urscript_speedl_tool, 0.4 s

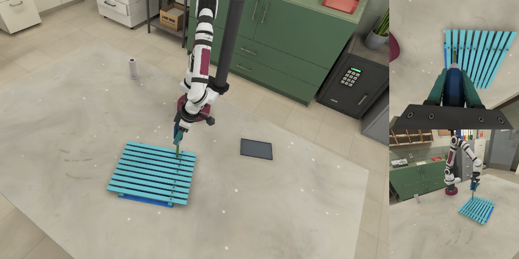R -2 752 604, -25 97 5, -22 0 -98, 34. Camera 902, 7 75 65, 100 -9 0

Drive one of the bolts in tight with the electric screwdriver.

speedl(in_tool([-0.005, -0.003, -0.026, 0.00, 0.00, 0.00]), a=5)
rq_move(255)
